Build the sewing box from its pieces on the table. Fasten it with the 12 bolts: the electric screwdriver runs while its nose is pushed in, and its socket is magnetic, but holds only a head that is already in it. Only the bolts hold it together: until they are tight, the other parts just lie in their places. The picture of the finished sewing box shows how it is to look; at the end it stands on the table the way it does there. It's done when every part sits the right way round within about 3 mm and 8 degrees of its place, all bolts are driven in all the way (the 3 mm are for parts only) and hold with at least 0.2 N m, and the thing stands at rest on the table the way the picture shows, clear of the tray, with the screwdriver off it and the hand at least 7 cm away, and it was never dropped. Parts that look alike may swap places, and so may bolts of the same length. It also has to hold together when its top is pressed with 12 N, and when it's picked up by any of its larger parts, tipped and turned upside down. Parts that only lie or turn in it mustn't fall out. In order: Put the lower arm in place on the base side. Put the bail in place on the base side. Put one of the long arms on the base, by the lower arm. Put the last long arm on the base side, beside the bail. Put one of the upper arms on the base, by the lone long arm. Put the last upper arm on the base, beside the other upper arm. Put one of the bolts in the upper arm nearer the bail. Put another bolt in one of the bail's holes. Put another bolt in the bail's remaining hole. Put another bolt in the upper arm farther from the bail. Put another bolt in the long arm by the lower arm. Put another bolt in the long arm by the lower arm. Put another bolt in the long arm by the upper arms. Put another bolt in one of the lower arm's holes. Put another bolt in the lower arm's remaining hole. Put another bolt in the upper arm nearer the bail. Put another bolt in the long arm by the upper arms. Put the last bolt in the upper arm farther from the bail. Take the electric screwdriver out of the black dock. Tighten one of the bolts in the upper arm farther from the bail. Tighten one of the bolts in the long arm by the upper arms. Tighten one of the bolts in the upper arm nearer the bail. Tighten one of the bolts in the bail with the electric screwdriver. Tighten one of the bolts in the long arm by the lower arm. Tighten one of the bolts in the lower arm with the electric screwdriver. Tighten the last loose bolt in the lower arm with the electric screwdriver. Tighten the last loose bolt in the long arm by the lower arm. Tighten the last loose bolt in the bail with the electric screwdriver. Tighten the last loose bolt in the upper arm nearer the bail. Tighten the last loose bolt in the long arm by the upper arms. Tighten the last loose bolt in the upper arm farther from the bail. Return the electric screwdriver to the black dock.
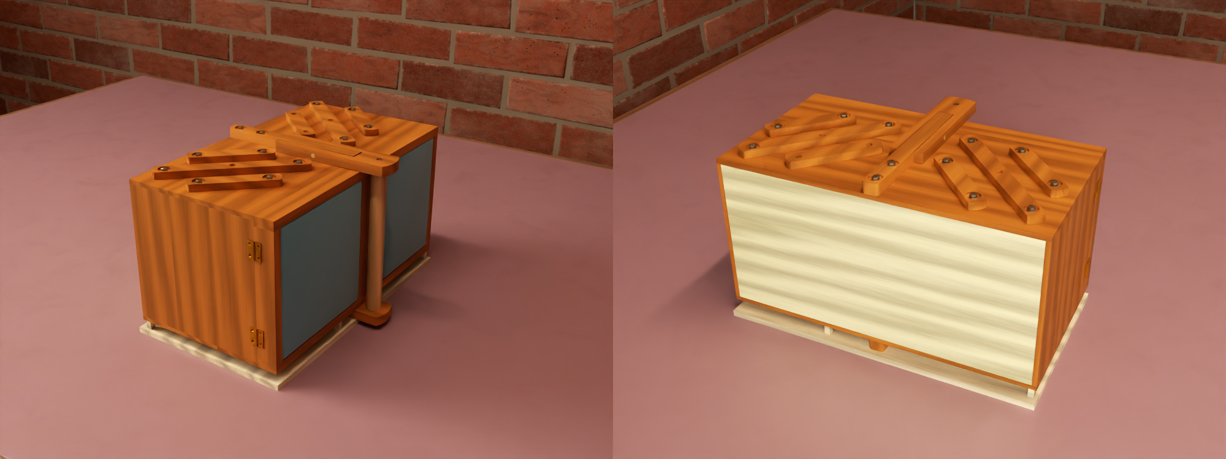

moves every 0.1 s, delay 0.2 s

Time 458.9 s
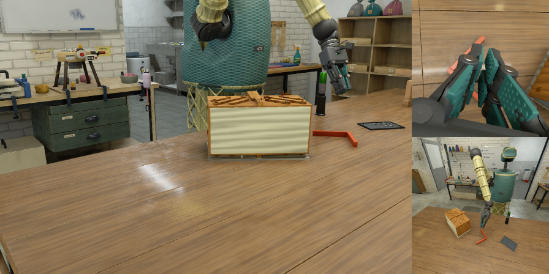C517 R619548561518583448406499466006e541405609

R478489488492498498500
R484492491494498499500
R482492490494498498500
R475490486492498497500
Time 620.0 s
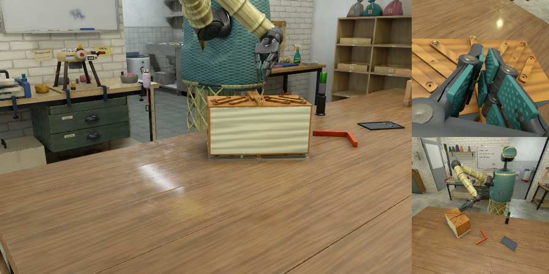C517 R546533544473544414406506532006e469431587

R456501481489506504500
R456501482490506504500e484506504
R457502483490505504500
R464504486491505504500
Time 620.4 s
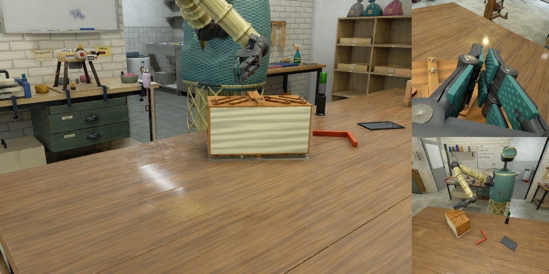C517 R527533535464529411408506539006e460435588

R473509489494504503500
R486513493497502502500
R494513497498501501500
R499509500
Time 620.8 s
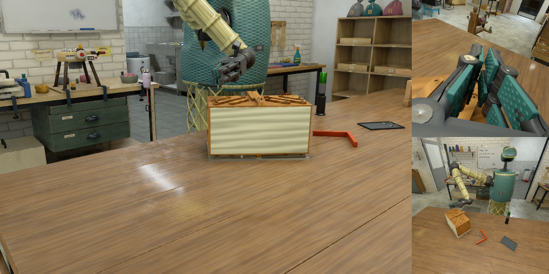C517 R512535529457516411411507544006e454438589

R500505501
hold
hold
hold
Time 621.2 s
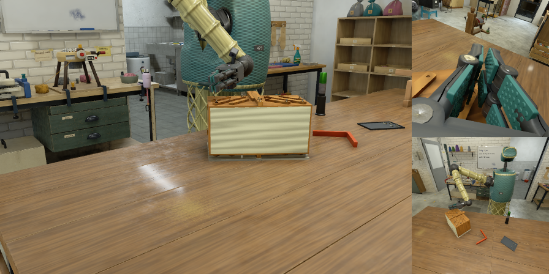C517 R510540528456514411411507545006e456441587

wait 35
R501501500
R501502500
R501503500
R501503500
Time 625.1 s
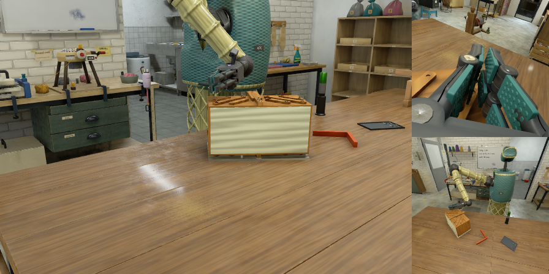C517 R510540528456514411411507545006e456441587

R501502500
R501501500
R501501501
R501502501
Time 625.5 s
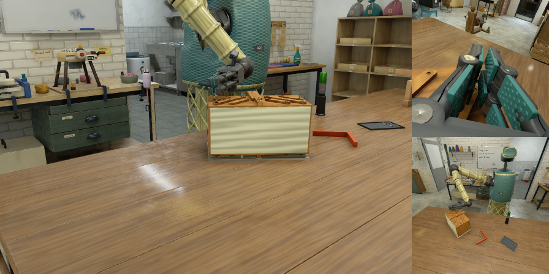C517 R510541528456514411411507545006e457442586

hold
R501501500
R500501500
R500502501
